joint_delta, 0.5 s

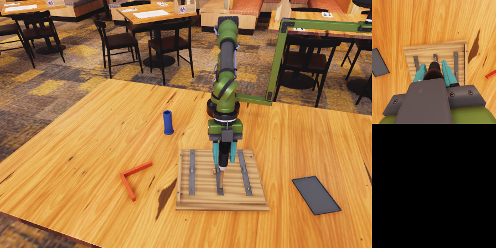R joints -6 29 5 81 -17 65 -29, 521 96 182, 24 9 -97, 35 -94 0, 39. Camera 1059 164 720, -75 -26 -60, -31 95 -2

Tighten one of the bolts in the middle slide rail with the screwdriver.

R459580479360420648479490
